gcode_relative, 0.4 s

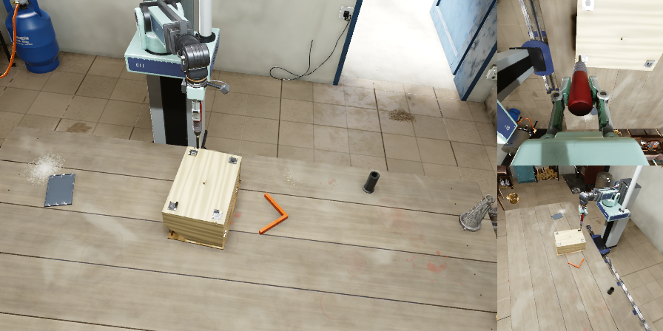R 498 235 350, 0 1 -100, 100 3 0, 31. Base. Camera 1569 442 1339, -66 -1 -75, -10 99 8

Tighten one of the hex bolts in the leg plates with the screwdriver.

G91 G1 X-0.1 Y-2.2 Z-6.4 A0.0 B0.0 C0.0 S21.4
